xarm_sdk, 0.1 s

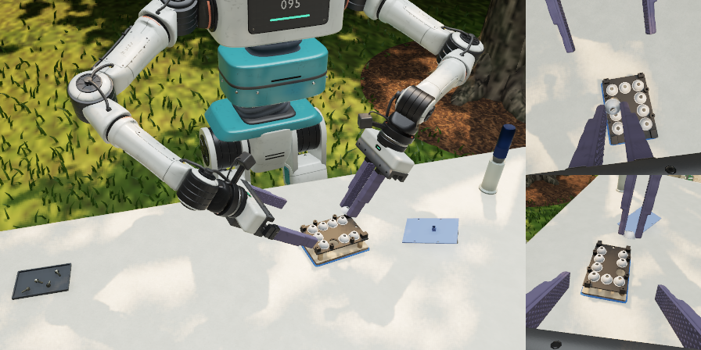R 481 -120 123, -7 79 -61, 100 9 -1, 125. L 491 8 132, -1 -44 -90, -100 0 1, 21. Base. Camera 1190 -456 831, -75 28 -60, 35 94 0
right.set_servo_cartesian([480.8, -120.2, 122.6, -179.4, -52.3, 94.5])
right.set_gripper_position(828)
left.set_servo_cartesian([490.6, 8.2, 132.0, 179.2, -26.3, -89.4])
left.set_gripper_position(138)
base.move(0.0, 0.0, 0.0)

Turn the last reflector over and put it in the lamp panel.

right.set_servo_cartesian([480.8, -120.2, 123.6, -179.4, -52.3, 94.5])
right.set_gripper_position(848)
left.set_servo_cartesian([490.5, -6.5, 112.9, 179.4, -11.9, -89.0])
left.set_gripper_position(119)
